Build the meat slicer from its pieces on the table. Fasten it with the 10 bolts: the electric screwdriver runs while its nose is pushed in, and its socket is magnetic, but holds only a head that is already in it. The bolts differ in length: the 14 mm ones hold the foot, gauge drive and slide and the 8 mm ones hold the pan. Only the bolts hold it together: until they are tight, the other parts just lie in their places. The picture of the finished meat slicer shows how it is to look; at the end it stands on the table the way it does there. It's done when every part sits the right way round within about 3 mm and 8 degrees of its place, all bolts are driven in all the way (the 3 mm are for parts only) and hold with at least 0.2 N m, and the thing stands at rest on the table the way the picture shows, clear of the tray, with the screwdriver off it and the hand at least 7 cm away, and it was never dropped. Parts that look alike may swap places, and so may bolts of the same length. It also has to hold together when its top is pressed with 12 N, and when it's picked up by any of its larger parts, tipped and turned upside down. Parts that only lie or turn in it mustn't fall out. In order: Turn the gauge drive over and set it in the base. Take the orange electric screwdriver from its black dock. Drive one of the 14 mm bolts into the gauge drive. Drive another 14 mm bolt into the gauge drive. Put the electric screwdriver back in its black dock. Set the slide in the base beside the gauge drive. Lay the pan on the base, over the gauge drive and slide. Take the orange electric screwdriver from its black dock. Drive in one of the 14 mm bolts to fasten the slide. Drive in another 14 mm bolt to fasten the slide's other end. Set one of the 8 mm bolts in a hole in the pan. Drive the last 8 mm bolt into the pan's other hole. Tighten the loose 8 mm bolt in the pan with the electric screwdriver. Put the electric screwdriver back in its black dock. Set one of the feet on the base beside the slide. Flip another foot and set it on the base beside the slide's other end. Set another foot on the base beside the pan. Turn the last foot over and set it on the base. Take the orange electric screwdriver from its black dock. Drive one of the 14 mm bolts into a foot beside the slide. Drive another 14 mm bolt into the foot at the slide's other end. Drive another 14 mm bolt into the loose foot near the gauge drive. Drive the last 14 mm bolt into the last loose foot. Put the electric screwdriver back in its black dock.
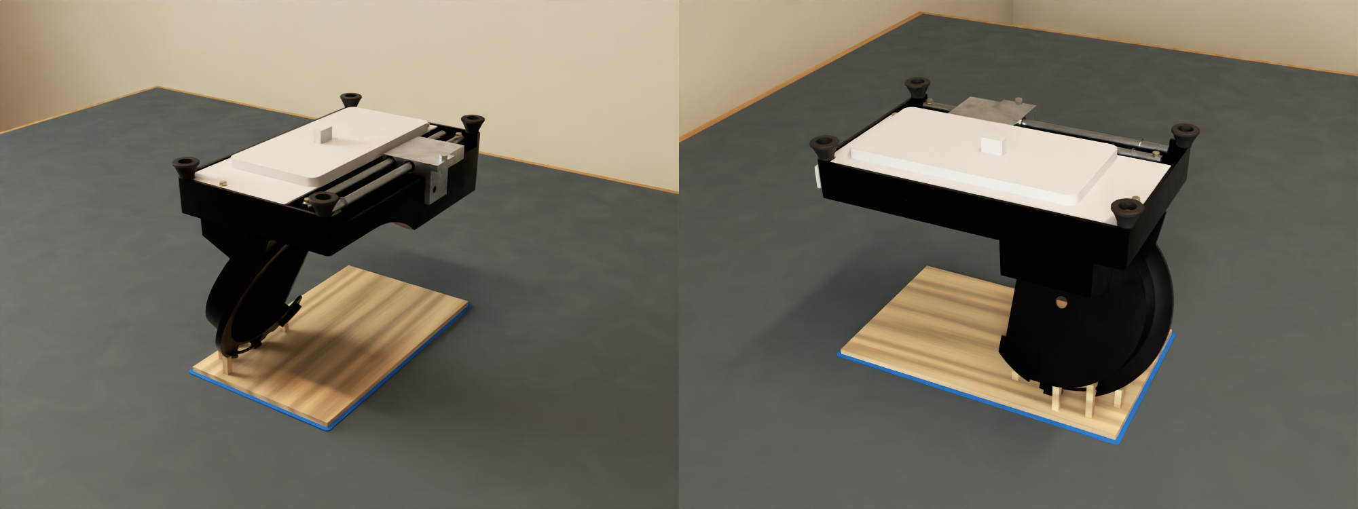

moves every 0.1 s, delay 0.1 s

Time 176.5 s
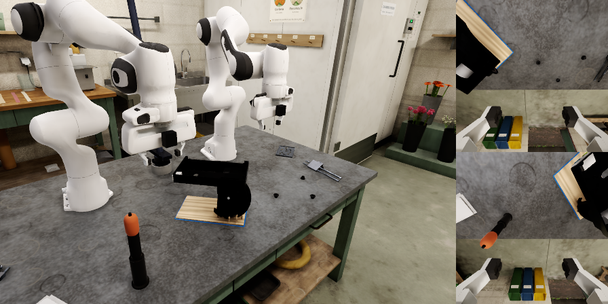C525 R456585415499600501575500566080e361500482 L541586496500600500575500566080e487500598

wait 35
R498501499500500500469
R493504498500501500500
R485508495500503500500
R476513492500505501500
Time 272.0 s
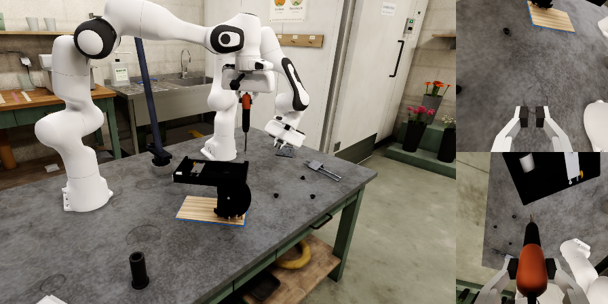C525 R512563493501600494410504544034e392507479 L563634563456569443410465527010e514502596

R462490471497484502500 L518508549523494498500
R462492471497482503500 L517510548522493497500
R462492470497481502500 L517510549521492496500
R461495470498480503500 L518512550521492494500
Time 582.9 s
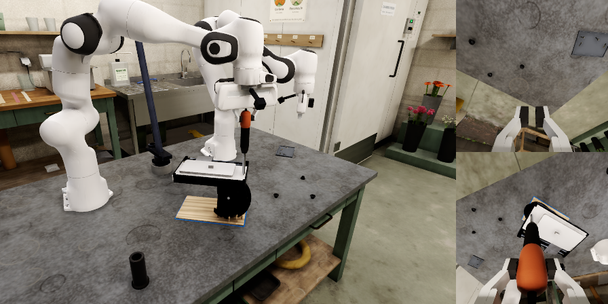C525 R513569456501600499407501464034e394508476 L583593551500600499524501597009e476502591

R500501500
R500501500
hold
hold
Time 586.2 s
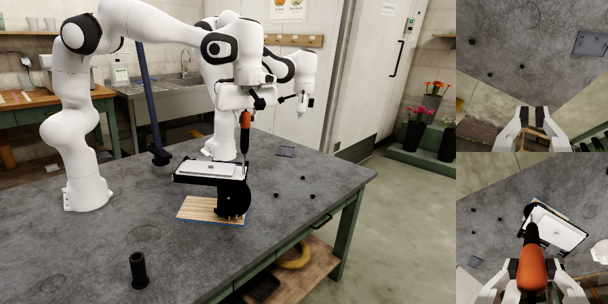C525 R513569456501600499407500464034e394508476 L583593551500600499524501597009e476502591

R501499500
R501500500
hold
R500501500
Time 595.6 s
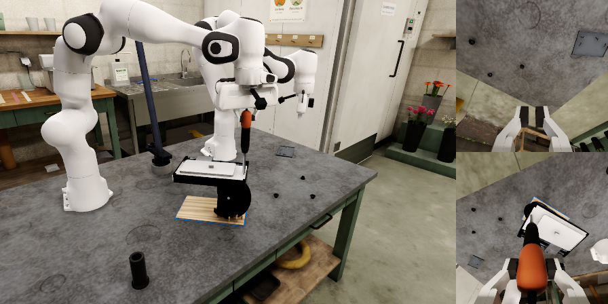C525 R514568456501600499407500464034e395508477 L583593551500600499524501597009e476502591

hold
hold
hold
hold
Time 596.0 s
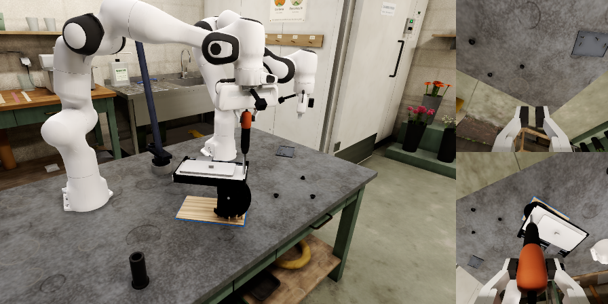C525 R514569456500600499407500464034e395509477 L583593551500600499524501597009e476502591

hold
hold
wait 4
R500498500
hold
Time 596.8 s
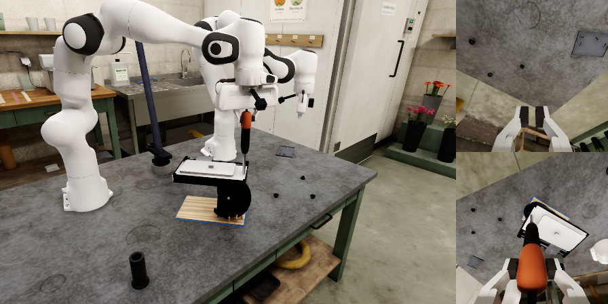C525 R514569456500600499407500464034e395509477 L583593551500600499524501597009e476502591

R500497500
R500498500
hold
R500500500
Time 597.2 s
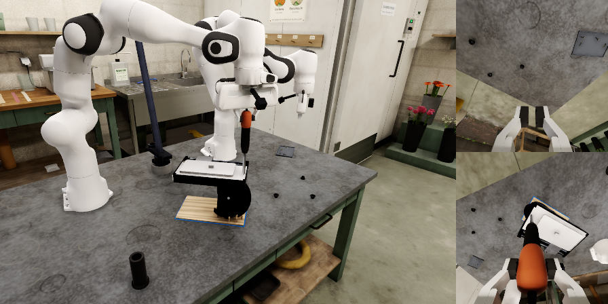C525 R514569456500600499407500464034e395509477 L583593551500600499524501597009e476502591

R500501500
R500501500
hold
hold
R500501500
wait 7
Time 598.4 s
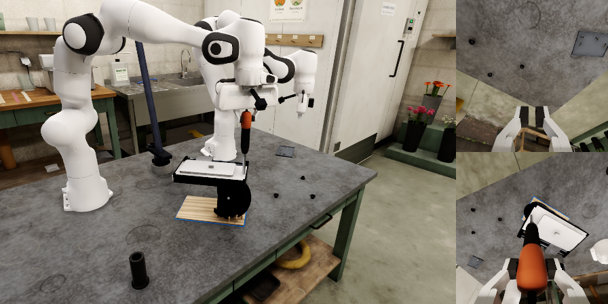C525 R514569456500600499407500464034e395509477 L583593551500600499524501597009e476502591

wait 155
R500500500
hold
R499499500
R499498500
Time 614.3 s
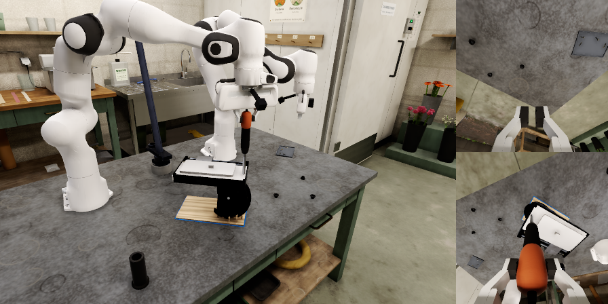C525 R514569456501600499407500464034e395508477 L583593551500600499524501597009e476502591

R500497500
hold
hold
hold
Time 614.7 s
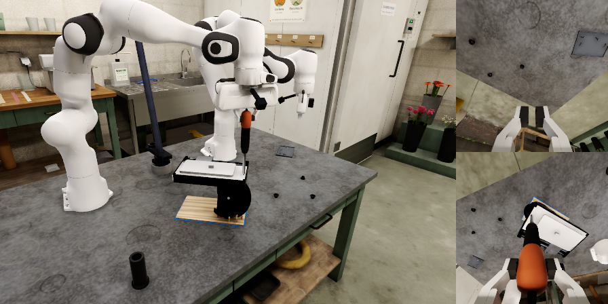C525 R514569456501600499407500464034e395508477 L583593551500600499524501597009e476502591

hold
hold
hold
hold
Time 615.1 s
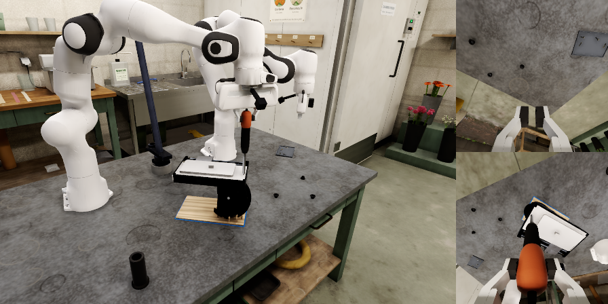C525 R514568456501600499407500464034e395508477 L583593551500600499524501597009e476502591

hold
hold
hold
hold
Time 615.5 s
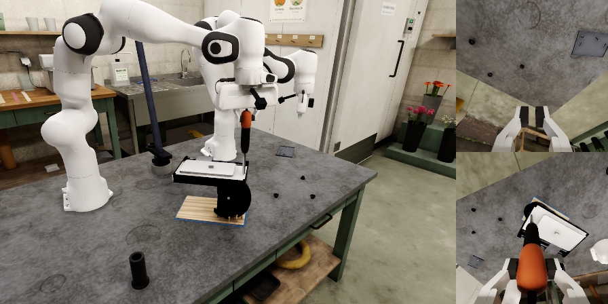C525 R514568456501600499407500464034e395508477 L583593551500600499524501597009e476502591

hold
hold
hold
hold
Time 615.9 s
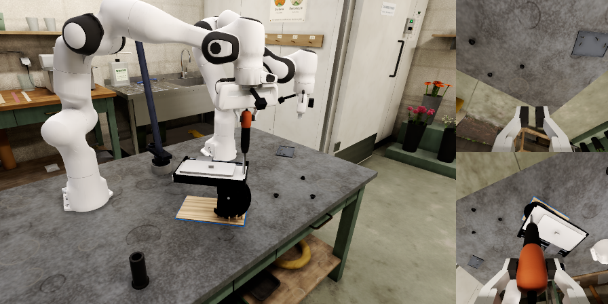C525 R514568456501600499407500464034e395508477 L583593551500600499524501597009e476502591

hold
hold
hold
hold
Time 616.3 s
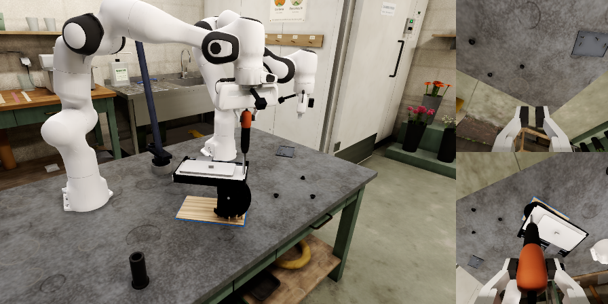C525 R514568456501600499407500464034e395508477 L583593551500600499524501597009e476502591

hold
hold
hold
hold
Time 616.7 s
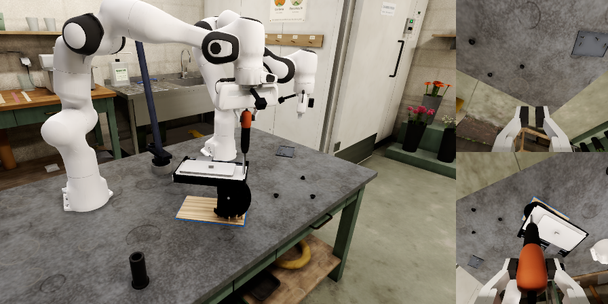C525 R514568456501600499407500464034e395508477 L583593551500600499524501597009e476502591

hold
hold
hold
hold
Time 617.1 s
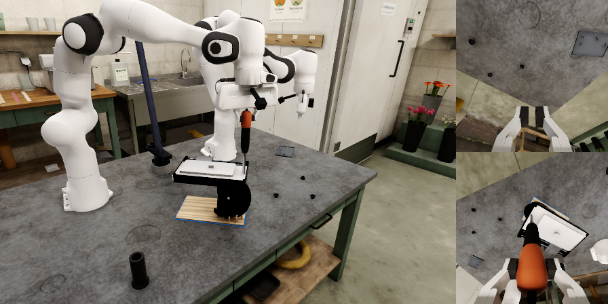C525 R514568456501600499407500464034e395508477 L583593551500600499524501597009e476502591

hold
hold
hold
hold
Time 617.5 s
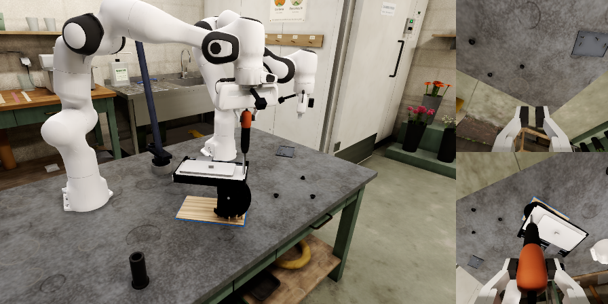C525 R514568456501600499407500464034e395508477 L583593551500600499524501597009e476502591

hold
hold
hold
hold
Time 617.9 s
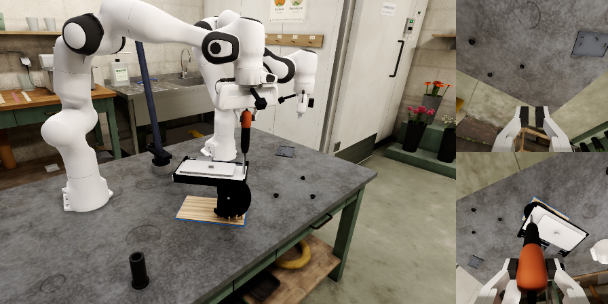C525 R514568456501600499407500464034e395508477 L583593551500600499524501597009e476502591

hold
hold
hold
hold
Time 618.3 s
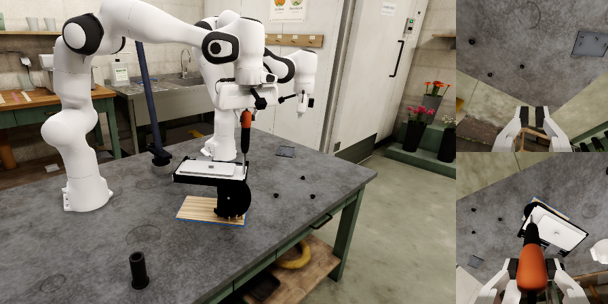C525 R514568456501600499407500464034e395508477 L583593551500600499524501597009e476502591

hold
hold
hold
hold
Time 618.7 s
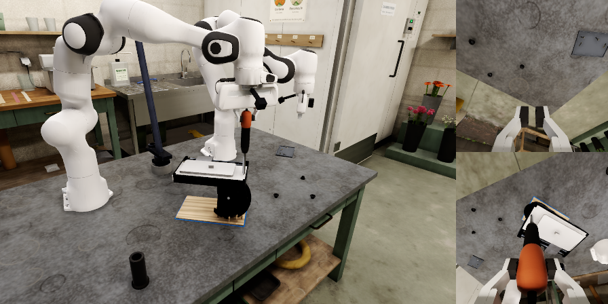C525 R514568456501600499407500464034e395508477 L583593551500600499524501597009e476502591

hold
hold
hold
hold
